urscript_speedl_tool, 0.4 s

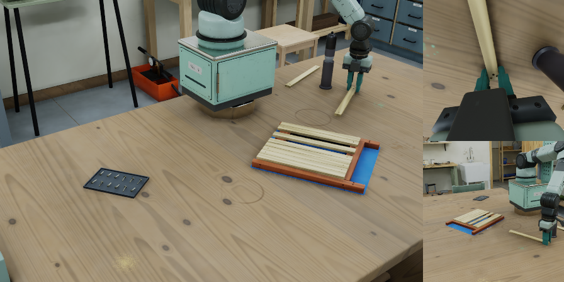R 527 764 1714, 0 100 0, -89 0 45, 21. Camera 778, 0 50 87, 100 0 0

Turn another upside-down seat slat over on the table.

speedl(in_tool([-0.004, -0.029, -0.113, -0.01, -0.39, 0.00]), a=5)
rq_move(202)
